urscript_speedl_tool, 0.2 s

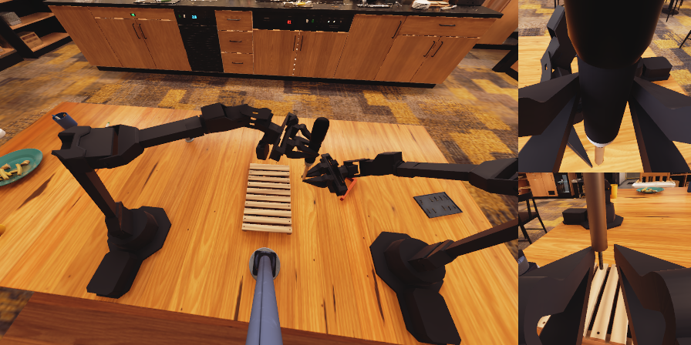R 152 470 316, -98 11 -16, -16 1 99, 14. L 145 330 311, 90 30 -30, -32 0 -95, 30. Camera 659, 0 81 59, 100 0 0

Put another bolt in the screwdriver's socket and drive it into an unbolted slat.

speedl(in_tool([-0.012, -0.002, -0.067, 0.04, -0.02, 0.00]), a=5) # right
rq_move(202) # right
speedl(in_tool([0.036, -0.008, -0.018, 0.01, -0.01, -0.04]), a=5) # left
rq_move(160) # left
